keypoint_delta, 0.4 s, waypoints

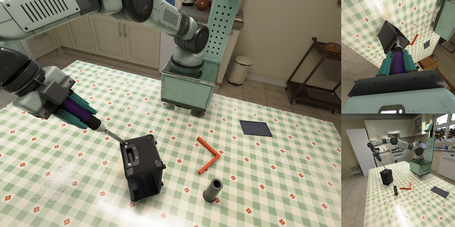R -179 309 283, 50 85 15, 32 -34 89, 30. Camera 651, 6 70 71, 100 -9 0

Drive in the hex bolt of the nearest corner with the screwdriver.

R508495503502493524484514471
